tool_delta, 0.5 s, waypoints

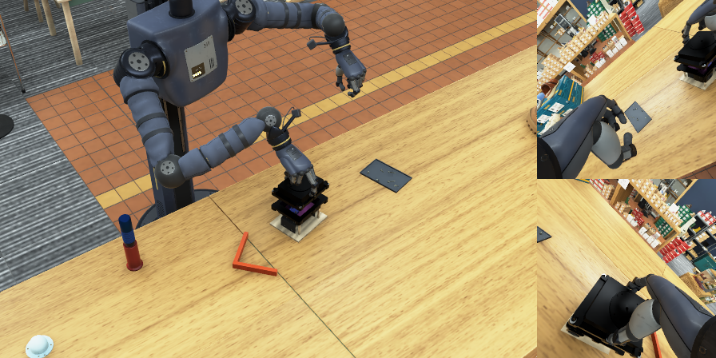R 87 1253 1364, 2 100 1, 75 -1 -66, 83, tips 15 -2 125, 23 96 126, 6 97 126, -10 43 56, -22 42 51. L 246 1152 1680, 0 100 0, -58 0 81, 8, tips 17 -30 106, 18 -64 108, 6 -43 74, -10 -40 66, -21 -39 60. Base. Camera 1415, 0 67 74, 100 1 0

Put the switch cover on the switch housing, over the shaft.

R497500504500500500486t502544497i498474501m500478498r500500500l501500501 L500500500500500500499t500499500i500500500m500500500r500500500l500500500 B500500500
